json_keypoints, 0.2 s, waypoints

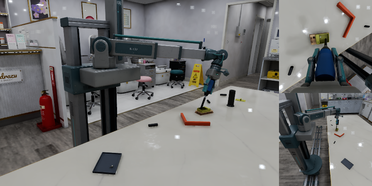R 518 437 137, -5 -39 -92, -31 -86 39, 36. Base. Camera 1033 -630 425, -70 66 -27, 69 73 0
{"arm": {"points": [524.8, 484.0, 247.2, 527.1, 460.8, 126.2, 509.4, 412.4, 148.1]}, "base": [0.0, 0.0, 0.000]}

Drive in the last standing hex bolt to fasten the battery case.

{"arm": {"points": [528.6, 513.6, 233.0, 525.7, 468.4, 120.1, 513.3, 436.7, 140.1]}}
